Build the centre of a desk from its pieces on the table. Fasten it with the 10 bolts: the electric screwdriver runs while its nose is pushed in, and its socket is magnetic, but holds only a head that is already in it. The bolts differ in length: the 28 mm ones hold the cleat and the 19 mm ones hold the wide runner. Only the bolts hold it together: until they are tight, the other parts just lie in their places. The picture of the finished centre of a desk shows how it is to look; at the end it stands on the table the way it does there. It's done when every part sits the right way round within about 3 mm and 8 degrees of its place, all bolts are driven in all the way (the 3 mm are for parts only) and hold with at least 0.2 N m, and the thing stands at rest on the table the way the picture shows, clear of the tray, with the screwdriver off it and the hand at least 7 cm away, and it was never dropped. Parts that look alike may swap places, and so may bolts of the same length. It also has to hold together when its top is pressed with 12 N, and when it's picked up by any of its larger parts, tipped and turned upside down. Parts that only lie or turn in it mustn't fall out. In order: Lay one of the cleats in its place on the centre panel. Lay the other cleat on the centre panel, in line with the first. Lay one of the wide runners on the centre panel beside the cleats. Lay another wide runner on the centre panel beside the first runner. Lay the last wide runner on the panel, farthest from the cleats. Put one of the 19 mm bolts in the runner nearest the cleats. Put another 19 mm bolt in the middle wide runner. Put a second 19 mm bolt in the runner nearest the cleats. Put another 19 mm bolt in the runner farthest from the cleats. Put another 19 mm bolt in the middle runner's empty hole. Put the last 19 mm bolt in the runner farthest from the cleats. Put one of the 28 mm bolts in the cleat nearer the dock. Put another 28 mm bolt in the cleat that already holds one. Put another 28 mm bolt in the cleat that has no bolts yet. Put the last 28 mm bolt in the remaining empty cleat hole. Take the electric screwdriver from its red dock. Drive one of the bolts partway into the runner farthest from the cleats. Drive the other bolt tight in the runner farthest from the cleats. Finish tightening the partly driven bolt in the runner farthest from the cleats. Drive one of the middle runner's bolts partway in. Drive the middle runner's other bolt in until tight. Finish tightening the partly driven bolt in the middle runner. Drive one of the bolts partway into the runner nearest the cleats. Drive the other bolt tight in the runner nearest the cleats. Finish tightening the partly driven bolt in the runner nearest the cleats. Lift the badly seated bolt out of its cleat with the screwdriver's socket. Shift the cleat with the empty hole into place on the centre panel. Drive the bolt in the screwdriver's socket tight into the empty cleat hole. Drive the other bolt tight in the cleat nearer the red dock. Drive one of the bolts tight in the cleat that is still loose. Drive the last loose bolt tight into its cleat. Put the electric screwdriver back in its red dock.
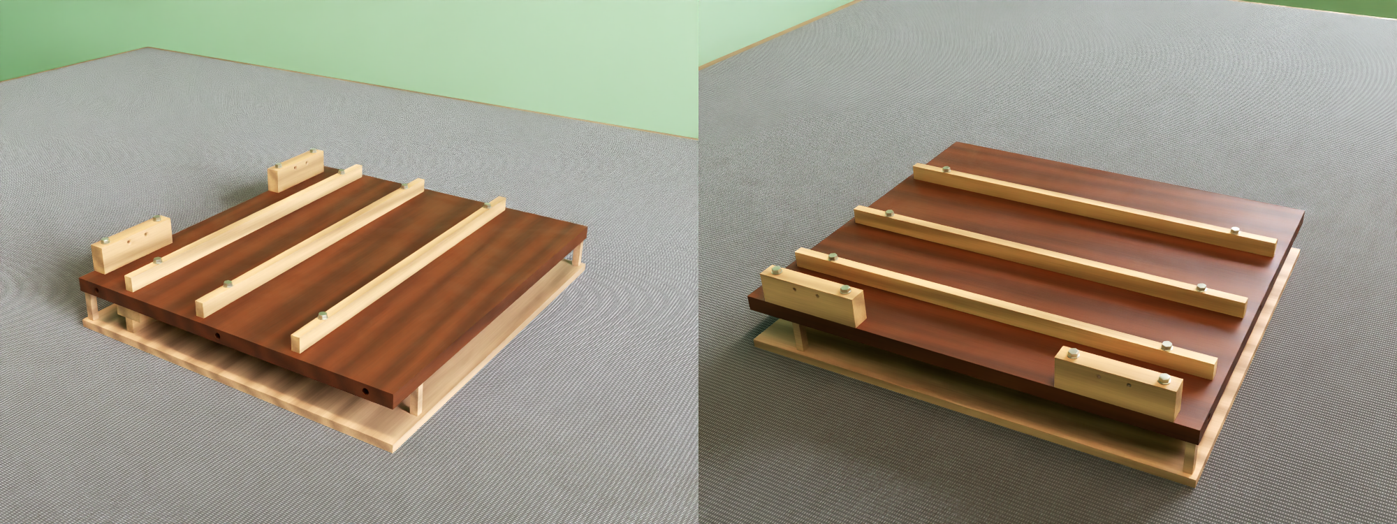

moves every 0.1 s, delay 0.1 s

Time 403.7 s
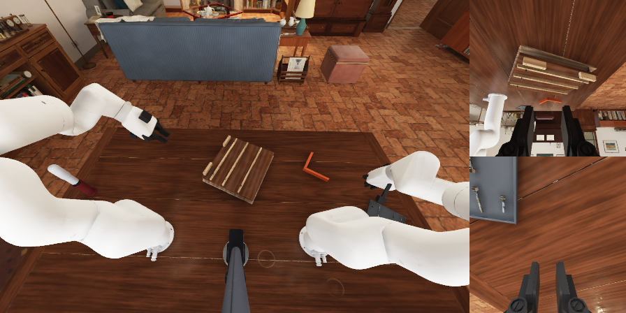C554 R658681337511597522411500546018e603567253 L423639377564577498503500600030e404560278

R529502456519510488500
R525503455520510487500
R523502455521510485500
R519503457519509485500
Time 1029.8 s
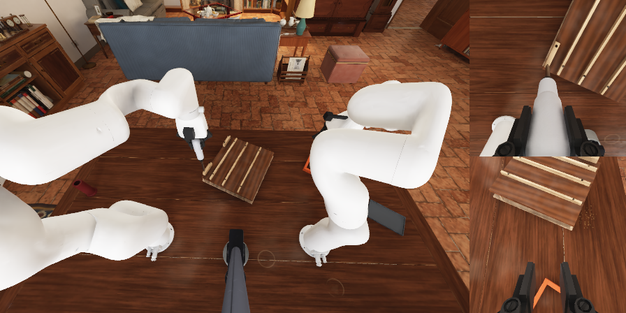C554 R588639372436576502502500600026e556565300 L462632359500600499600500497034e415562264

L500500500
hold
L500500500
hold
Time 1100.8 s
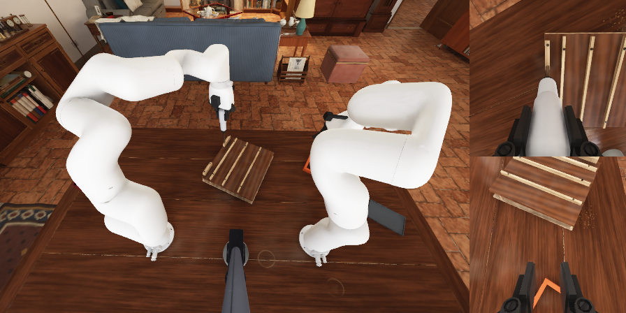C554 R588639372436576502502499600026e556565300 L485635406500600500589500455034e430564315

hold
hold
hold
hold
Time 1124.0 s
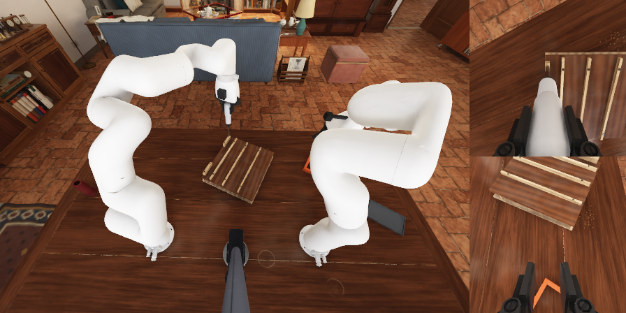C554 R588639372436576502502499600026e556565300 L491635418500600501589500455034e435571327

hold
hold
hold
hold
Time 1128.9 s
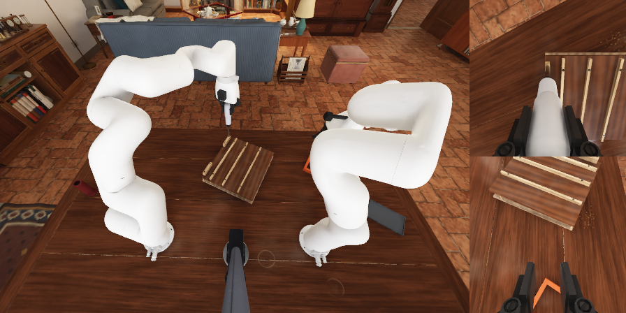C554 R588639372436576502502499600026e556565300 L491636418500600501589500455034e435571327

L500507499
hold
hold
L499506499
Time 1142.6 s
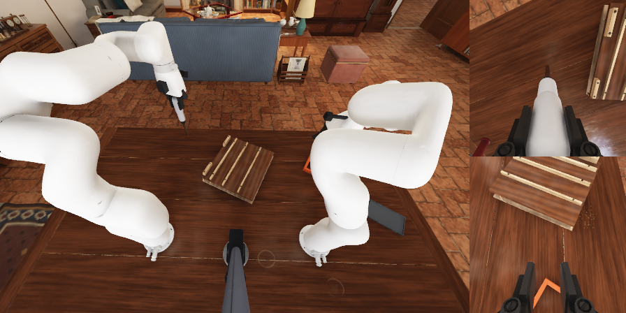C554 R588639372436576502502500600026e556565300 L434619405501600500592499460034e420559299

L451497488500501501500
L451497486
L451498483
L452498481
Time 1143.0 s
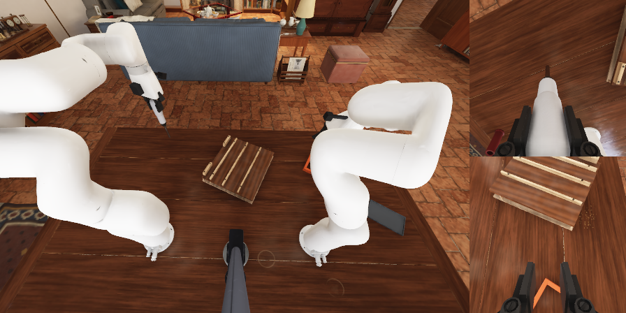C554 R588639372436576502502500600026e556565300 L412618400500600500591500459034e418558293

L456496481
L456495480500501500500
L456496480
L454497478
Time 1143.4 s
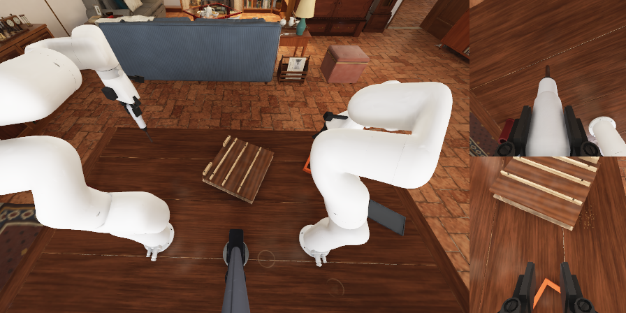C554 R588639372436576502502500600026e556565300 L392617392500600500591500458034e416558287

L454496476
L454496475
L454495473500501500500
L457495472
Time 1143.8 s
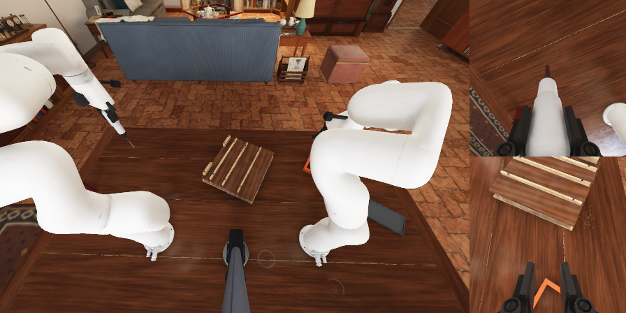C554 R588639372436576502502499600026e556565300 L372616381500600500591500458034e415558284

L457495469
L456496468
L459496469
L460497467500501500500
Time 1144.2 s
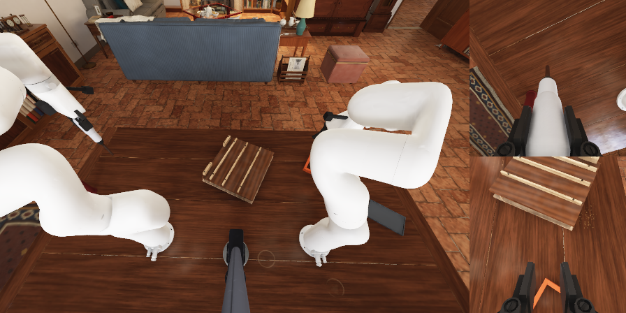C554 R588639372436576502502499600026e556565300 L353614368501600500590500457034e414558281

L462497466
L462496464
L463497463
L465500464
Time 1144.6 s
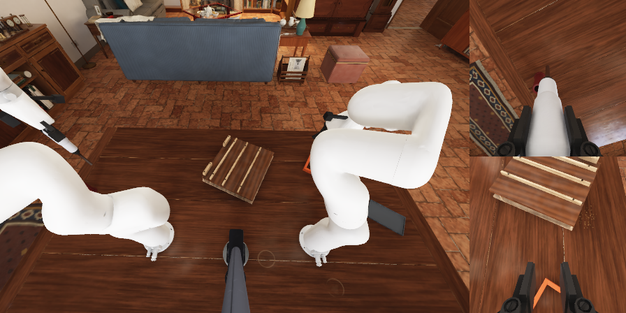C554 R588639372436576502502499600026e556565300 L336613353501600501590500456034e413558281

L471506470499501501500
L477514477
L487515488
L494513495500500500500
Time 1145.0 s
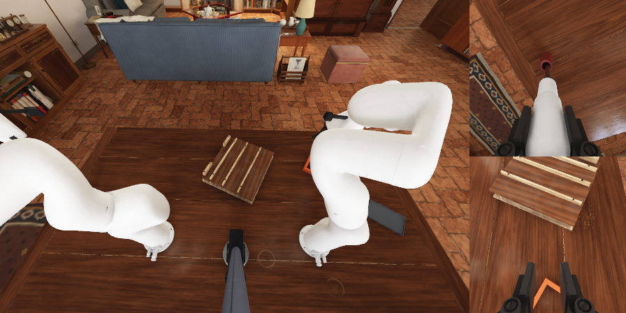C554 R588639372436576502502499600026e556565300 L323616340500600500589500455034e412558282

L498505500
hold
hold
hold
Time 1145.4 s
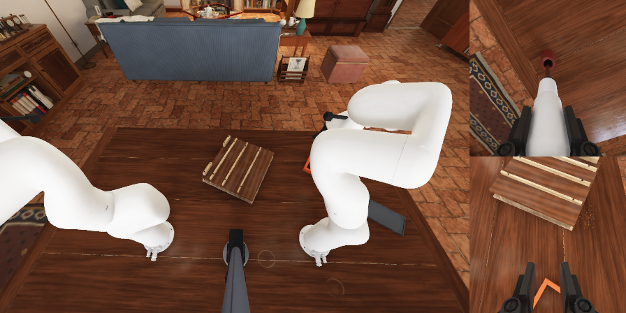C554 R588639372436576502502500600026e556565300 L321620339500600500589500455034e412558282

L500499500
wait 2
L501502500
L501507501
L500516501
L500524500
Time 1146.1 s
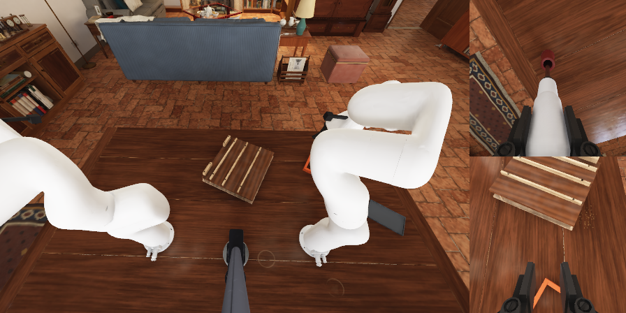C554 R588639372436576502502500600026e556565300 L322621339500600500589500455034e412558282

L500531499
L499533499
L500535499
L500535498
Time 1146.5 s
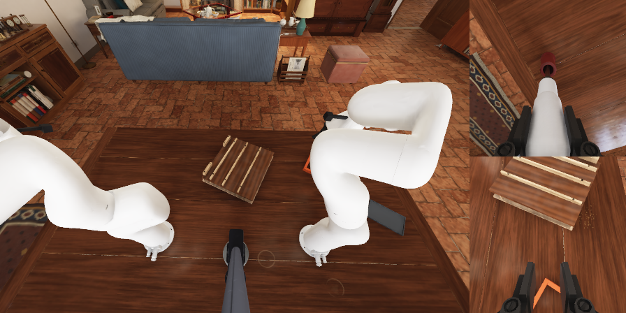C554 R588639372436576502502500600026e556565300 L321634339500600500589500455034e411558283

L499528499
L499521500
L500513500
L501508500
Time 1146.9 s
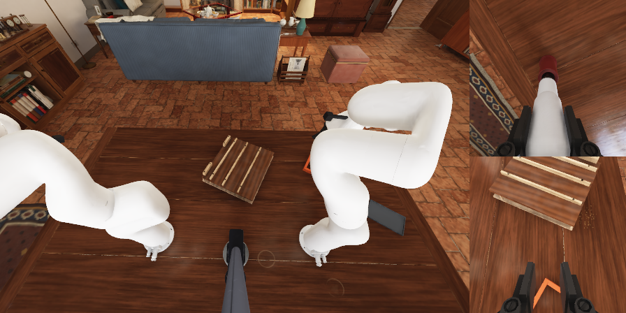C554 R588639372436576502502500600026e556565300 L321647338500600500589500455034e410558286

L500504500
hold
hold
hold
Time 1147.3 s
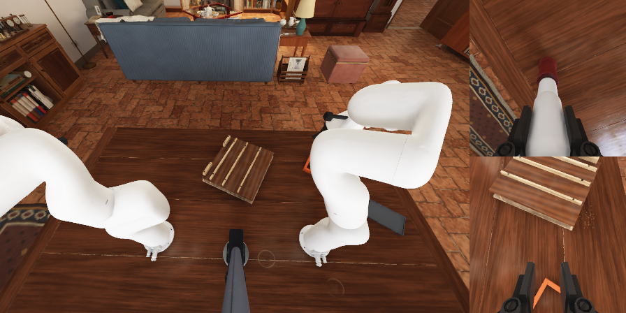C554 R588639372436576502502500600026e556565300 L321649339501600501589500455034e410558287

hold
hold
L499500499499500500532
hold
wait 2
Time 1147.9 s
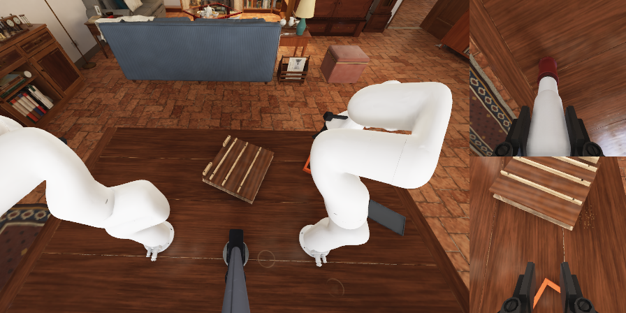C554 R588639372436576502502500600026e556565300 L321649338501600500590499455041e410558287

hold
hold
hold
hold
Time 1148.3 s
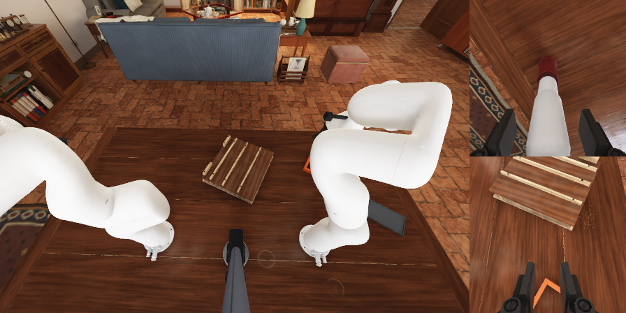C554 R588639372436576502502500600026e556565300 L321649338501600500589499455066e410558287

hold
L501492500
L501482500
L500467501
L501458501500500500500
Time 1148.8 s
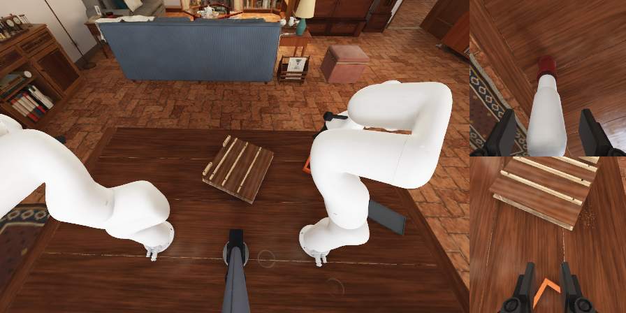C554 R588639372436576502502500600026e556565300 L321646338500600500589500455066e410558285

L500458501
L501470500
L501485500
hold
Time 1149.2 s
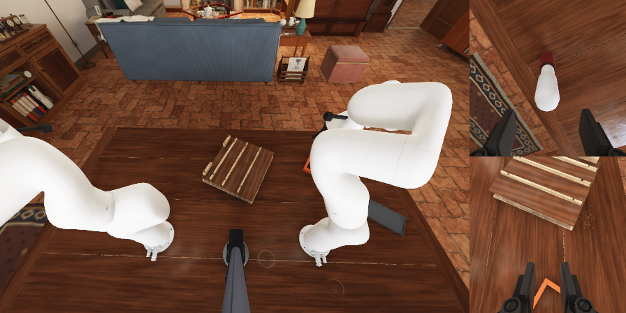C554 R588639372436577502502499600026e556565300 L322630339500600500589500455066e412558282

hold
L500500500
hold
hold
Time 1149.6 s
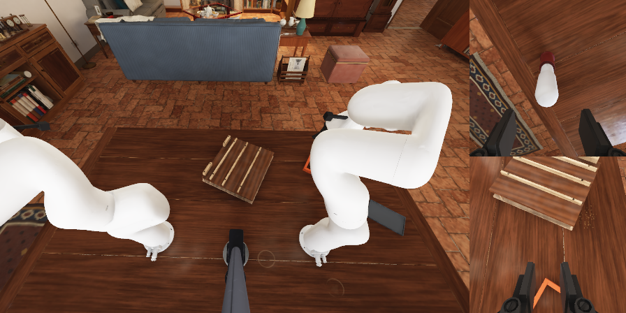C554 R588639372436577502502500600026e556565300 L322629339500600500589500455066e412558282

hold
hold
hold
hold
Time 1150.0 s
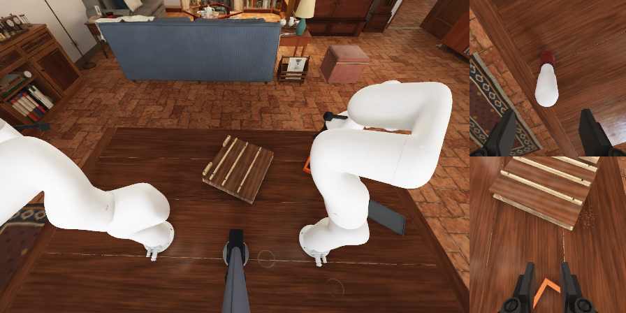C554 R588639372436576502502500600026e556565300 L322629339500600500589500455066e412558282

hold
hold
hold
hold
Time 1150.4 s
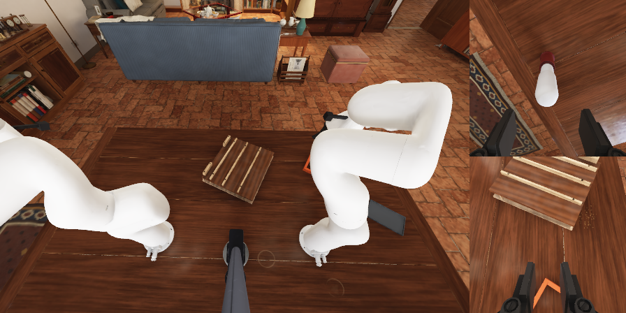C554 R588639372436576502502500600026e556565300 L322629339500600500589500455066e412558282

done
